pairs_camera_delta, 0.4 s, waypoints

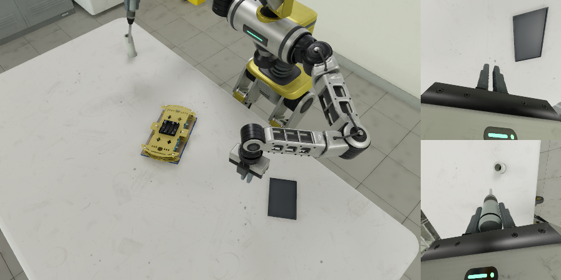R -322 -546 1368, -23 67 71, 69 -41 60, 35. L 115 119 1061, 1 60 80, 82 45 -35, 10. Base. Camera 1822, -1 -60 -80

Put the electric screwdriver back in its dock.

R: position x=-15 y=-59 z=+52 rotation rx=-1.0 ry=+2.4 rz=+5.5 grip=-10 | L: rotation rx=+0.1 ry=-0.1 rz=+0.0 | base forward=+0 left=+0 turn_left=+0.0
